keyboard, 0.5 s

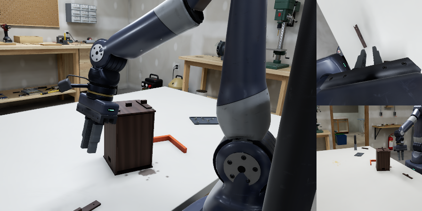R -154 287 581, -19 97 -17, -69 0 73, 22. Base. Camera 436, 2 29 96, 100 -6 0

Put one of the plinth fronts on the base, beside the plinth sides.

> a12 f81 s57 i9 q7 l8
